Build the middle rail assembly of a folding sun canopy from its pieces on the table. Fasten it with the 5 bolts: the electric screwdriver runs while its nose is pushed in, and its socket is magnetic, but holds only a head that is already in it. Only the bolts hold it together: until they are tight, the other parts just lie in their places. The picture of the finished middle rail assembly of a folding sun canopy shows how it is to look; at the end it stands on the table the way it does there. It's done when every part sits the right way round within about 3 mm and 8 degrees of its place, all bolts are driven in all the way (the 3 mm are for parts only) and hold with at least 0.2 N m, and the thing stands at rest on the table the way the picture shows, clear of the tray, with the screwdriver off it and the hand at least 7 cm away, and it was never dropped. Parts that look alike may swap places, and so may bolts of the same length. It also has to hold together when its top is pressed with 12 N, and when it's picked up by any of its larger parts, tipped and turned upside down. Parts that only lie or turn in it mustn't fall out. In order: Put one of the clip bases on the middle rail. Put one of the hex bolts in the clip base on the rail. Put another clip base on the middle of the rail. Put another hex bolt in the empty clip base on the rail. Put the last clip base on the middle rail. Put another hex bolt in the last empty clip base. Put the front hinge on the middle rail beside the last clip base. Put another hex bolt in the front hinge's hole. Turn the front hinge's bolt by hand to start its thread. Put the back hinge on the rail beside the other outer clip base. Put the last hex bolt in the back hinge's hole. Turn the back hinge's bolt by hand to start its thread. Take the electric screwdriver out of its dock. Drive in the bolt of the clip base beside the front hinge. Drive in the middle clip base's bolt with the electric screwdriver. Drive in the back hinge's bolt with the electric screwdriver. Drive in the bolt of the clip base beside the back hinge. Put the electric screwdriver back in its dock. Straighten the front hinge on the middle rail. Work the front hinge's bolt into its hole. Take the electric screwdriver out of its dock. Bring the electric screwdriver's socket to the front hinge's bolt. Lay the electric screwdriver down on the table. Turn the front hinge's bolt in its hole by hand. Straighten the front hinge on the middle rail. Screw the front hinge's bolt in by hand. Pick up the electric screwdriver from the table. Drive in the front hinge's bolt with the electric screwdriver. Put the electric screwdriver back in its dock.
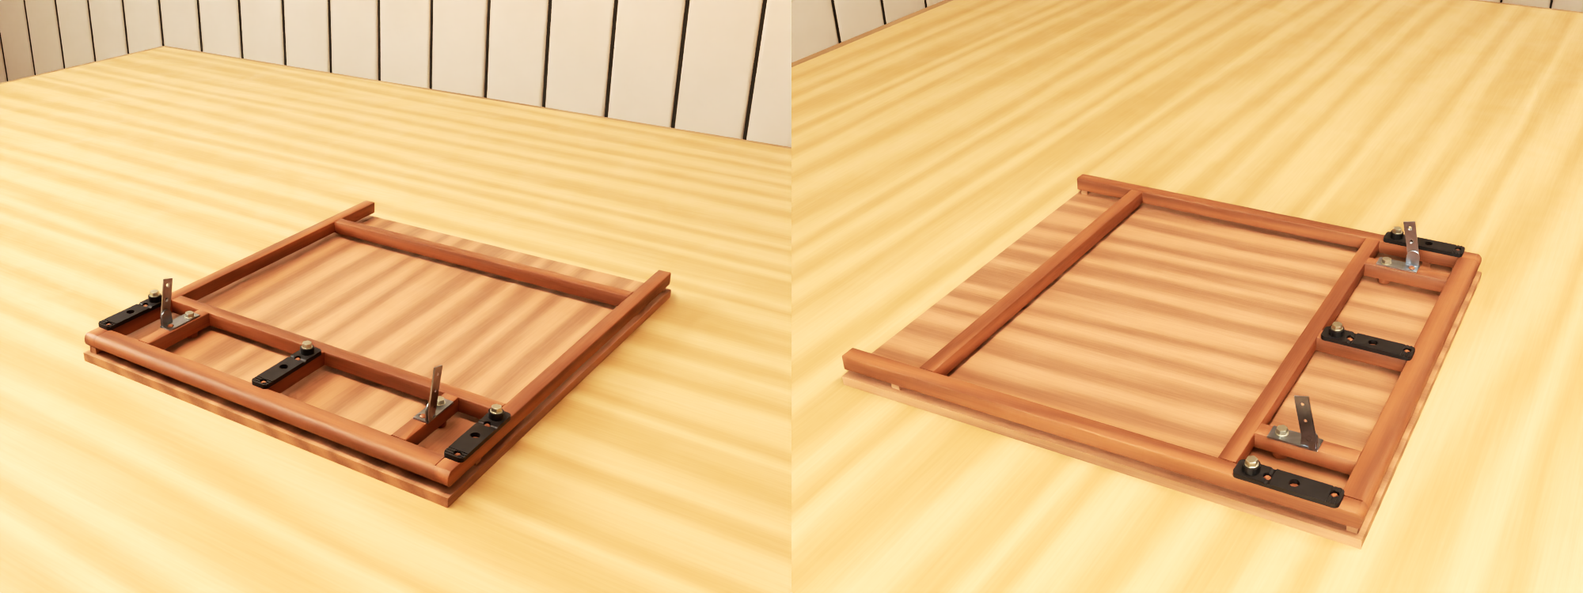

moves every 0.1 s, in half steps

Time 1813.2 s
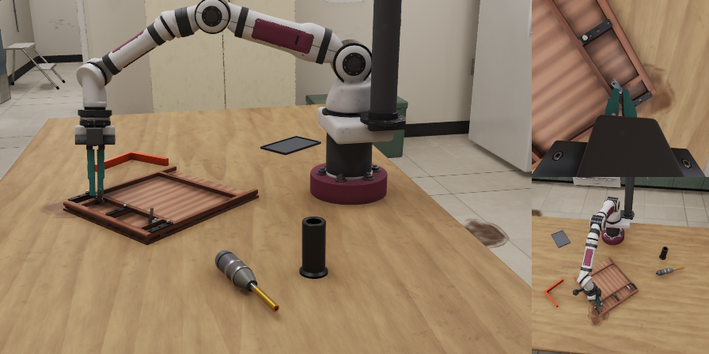C519 R409617564497597478403492479005

hold
hold
R504526493502496500500
hold
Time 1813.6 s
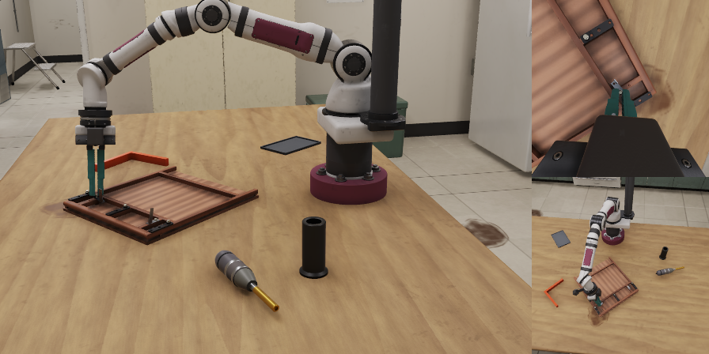C519 R409617564496597478403491477005

R503528495500496498500
R503528495500496498500
R503526495500496500500
hold
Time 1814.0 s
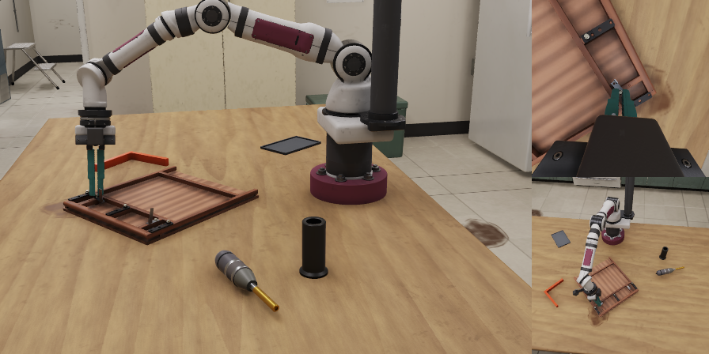C519 R409617564496597477403491476005

R503526495500496500500
hold
R503526495502494500500
hold
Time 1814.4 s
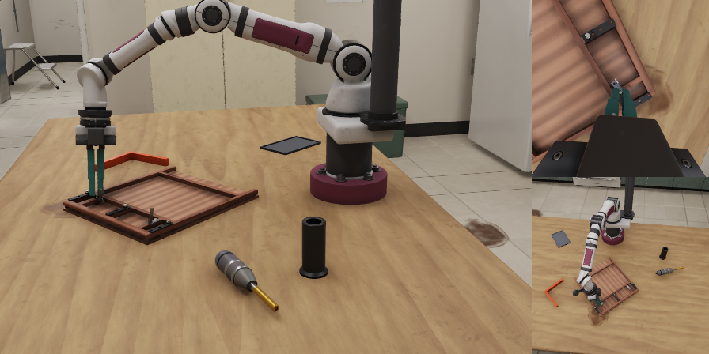C519 R409617564496597478404490474005

R503528495
R503528495500496498500
hold
R503528495500496500500
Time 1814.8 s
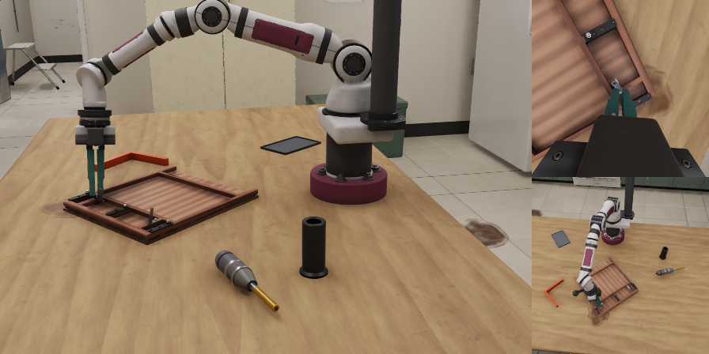C519 R409617564497597477404491473005

hold
R503528495502496500500
hold
R503528495500496500500
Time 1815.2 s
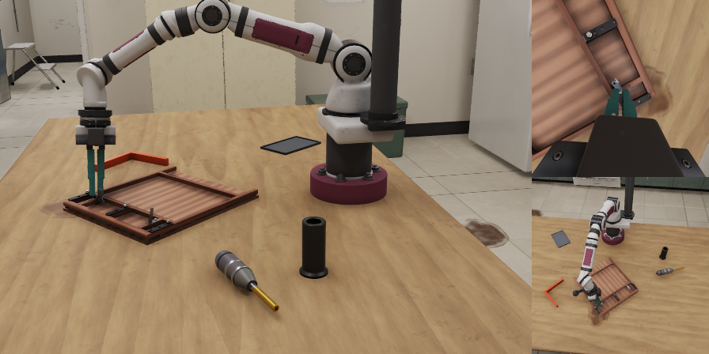C519 R409617564496597478405490472005

R503528495500496500500
hold
R505526495502494498500
hold
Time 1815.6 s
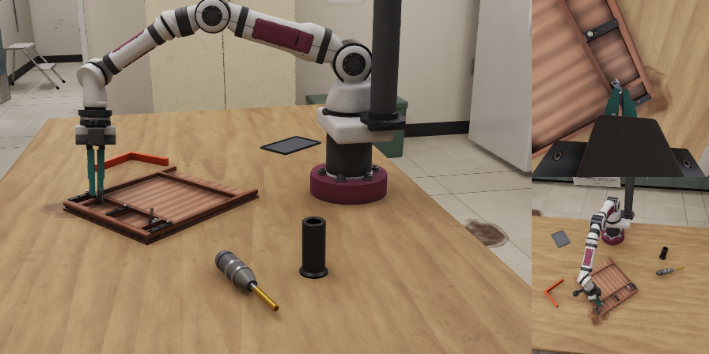C519 R409617564496597478405490470005

R503526495500496500500
R503526495500496500500
hold
hold
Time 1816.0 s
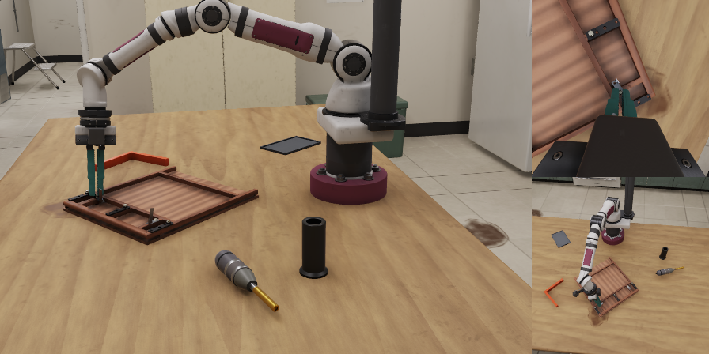C519 R409617564496597477406489469005

R505526495500496500500
hold
R505526495502496498500
R505526495502496498500
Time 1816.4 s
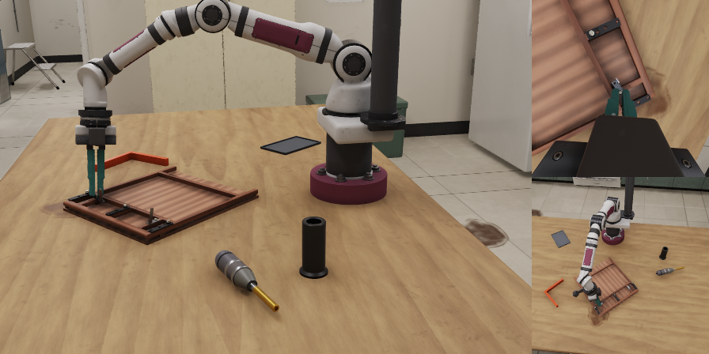C519 R409617564496597478406489467005

R505526495500494498500
hold
hold
R503528495502496500500
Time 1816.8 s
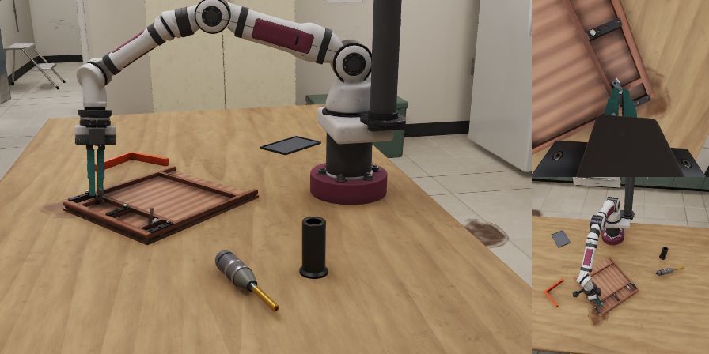C519 R409617564496597477407489466005

hold
R503528495500496500500
hold
R503528495500496498500
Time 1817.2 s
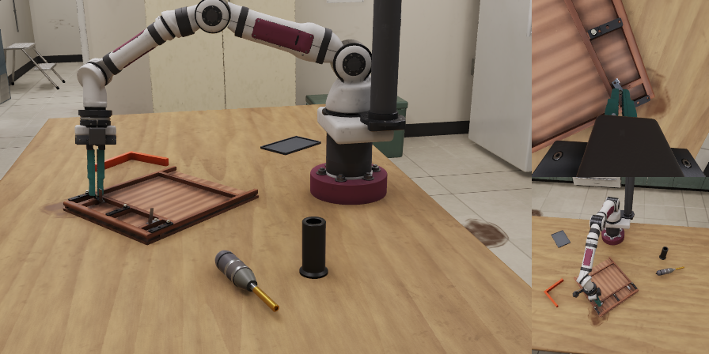C519 R409617564496597477407488465005

hold
R503528495502496500500
R503528495502496500500
R503528497500494500500
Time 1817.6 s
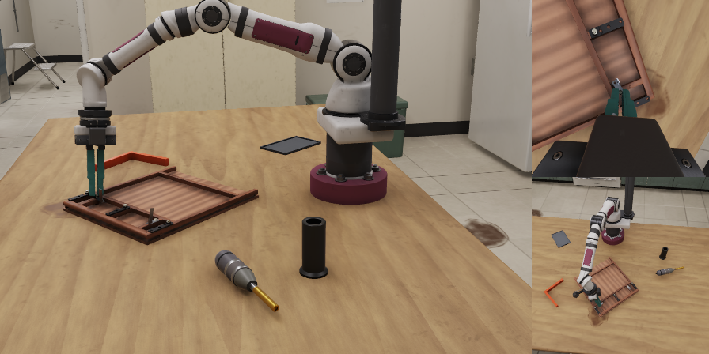C519 R409617564496597478408488463005

hold
hold
R505528495502496500500
hold
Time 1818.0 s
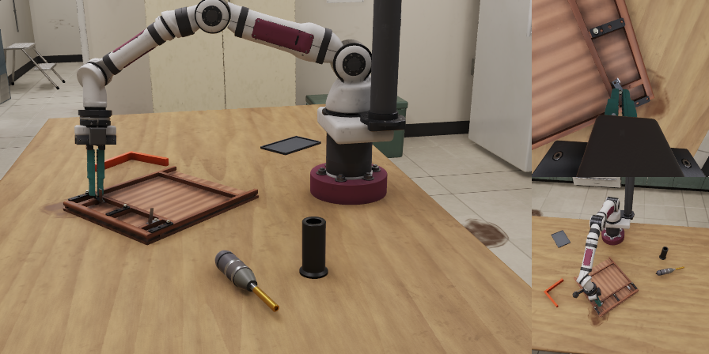C519 R409617564496597477409487461005

hold
R505528495500496498500
hold
R505528495502496498500
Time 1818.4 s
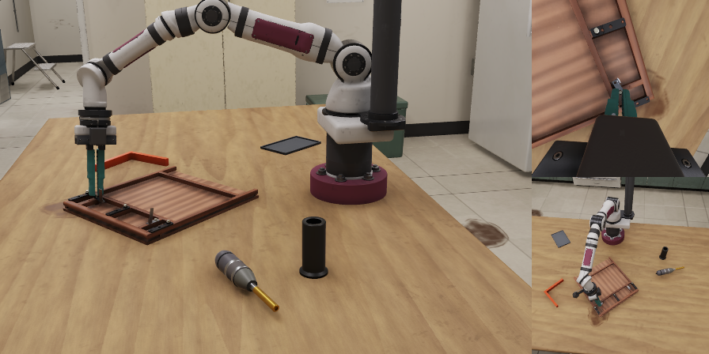C519 R409617564496597477409487460005

R505528495502496500500
hold
hold
hold
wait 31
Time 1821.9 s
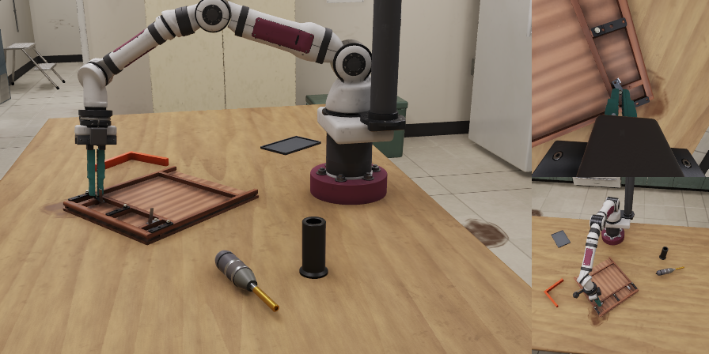C519 R409617564495597477410486459005

R505524497500498498509
R505516497
R504510499500516492500
R504510499500556484500
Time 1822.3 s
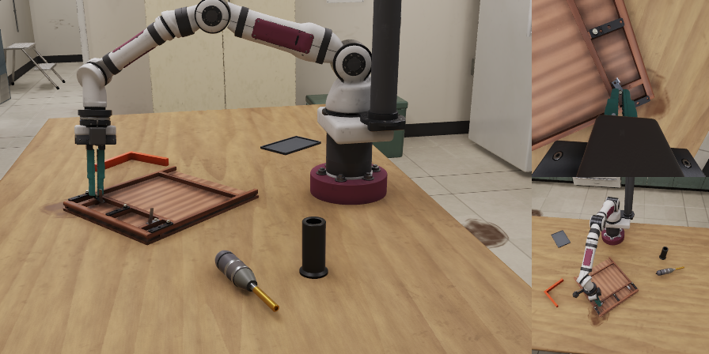C519 R409617564497597477406489467006

R506510499497588477500
R507510497498602475509
R505510497497586477500
R504510499499546487500
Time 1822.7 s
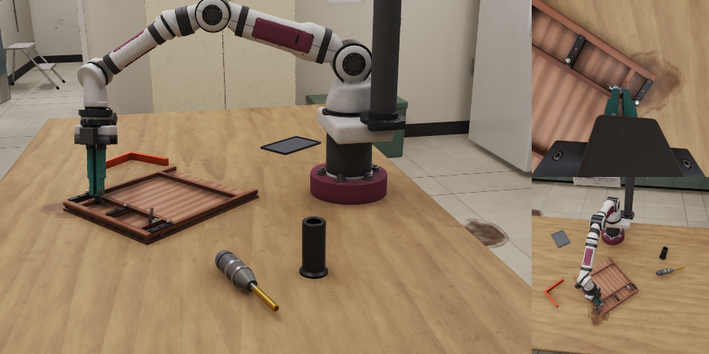C519 R409617564497597477404503528006

hold
R504510499500502498500
hold
R504510499500500498490
hold
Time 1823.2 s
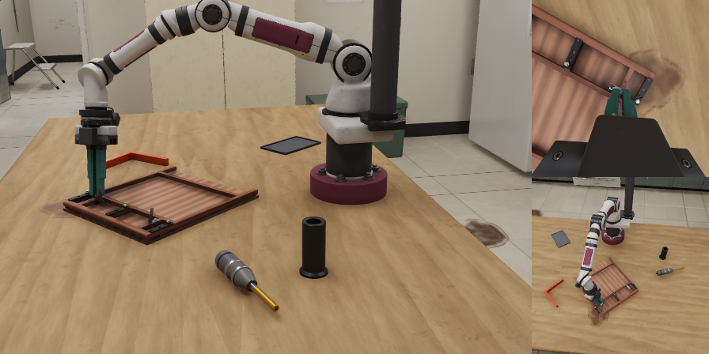C519 R410617564496597477405503531006

hold
hold
hold
R504512499
R504514499
R504518499
R505520497
R505522497
R505526497
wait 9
R505526497500498498500
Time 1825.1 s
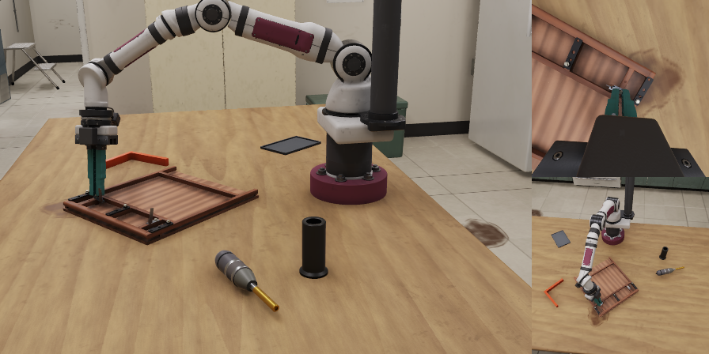C519 R409617564496597477405503531005

hold
R503526497502496498500
hold
hold
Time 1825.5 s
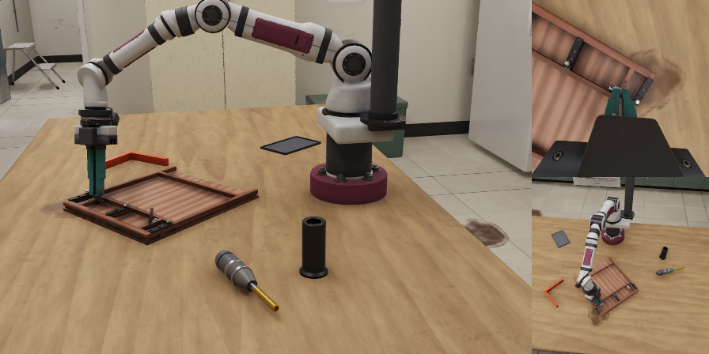C519 R409617564497597477404503529005

R503526497500498500500
R503526497500496500500
hold
R505526497502496498500
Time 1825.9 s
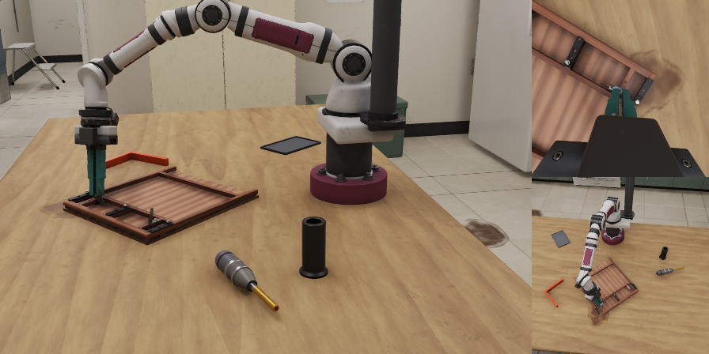C519 R409617564496597477404503527005

hold
R503526497
R503526497502498498500
R503526497502496500500
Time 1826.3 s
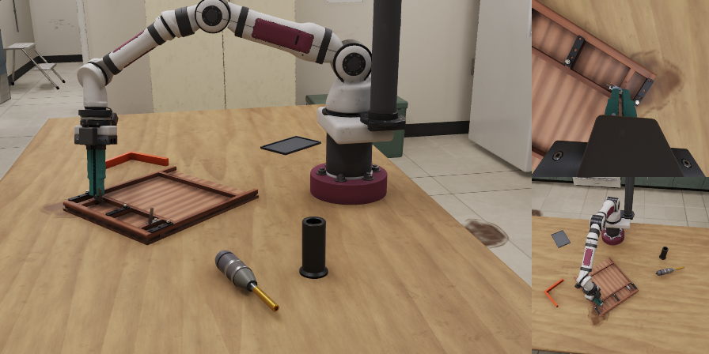C519 R409617564497597477404503526005

hold
hold
R503524497500496498500
hold
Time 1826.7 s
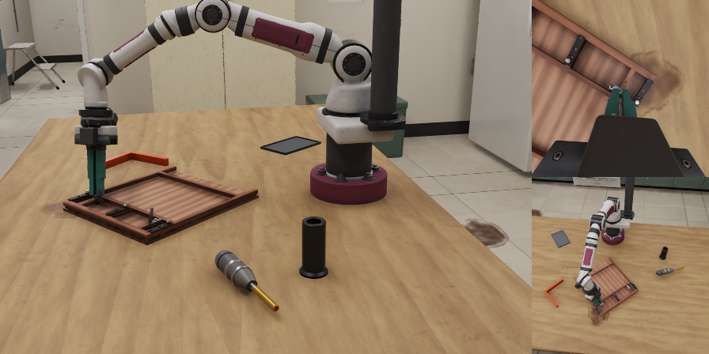C519 R409617564496597477403502524005

R503526497502496500500
hold
hold
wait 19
R503526497500498498500
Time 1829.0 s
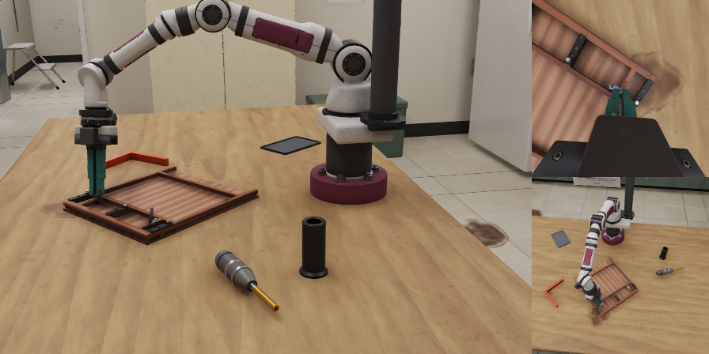C519 R409617564496597477403502523005

hold
hold
R503526497502496500500
hold
